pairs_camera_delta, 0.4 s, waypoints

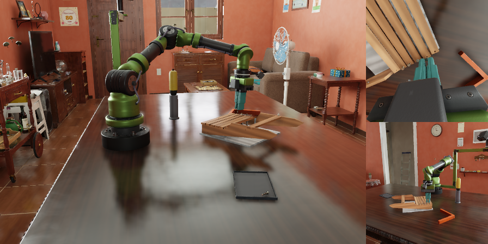R 235 -64 1359, -4 97 23, -52 -22 83, 6. Camera 382, -2 -96 -27

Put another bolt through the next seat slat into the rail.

position x=+0 y=+8 z=+2 rotation rx=-0.2 ry=+0.0 rz=+0.1 grip=-6
